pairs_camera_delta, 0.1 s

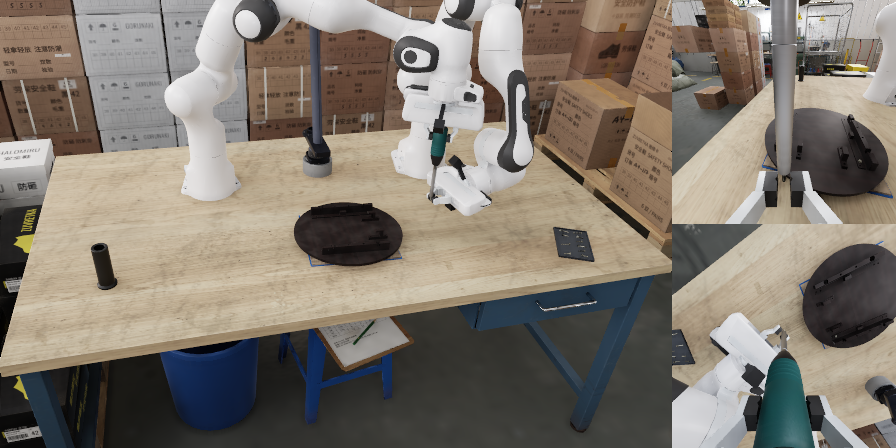R 265 -225 1493, -4 83 55, -96 -17 20, 36. L 269 -71 1601, -90 32 -28, -42 -52 75, 10. Camera 961, 4 -83 -56

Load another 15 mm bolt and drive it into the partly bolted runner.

R: position x=+0 y=-1 z=-1 rotation rx=+0.1 ry=-0.4 rz=-0.3 grip=-10 | L: position x=+15 y=-3 z=+5 rotation rx=+0.6 ry=+1.1 rz=-1.6 grip=-1
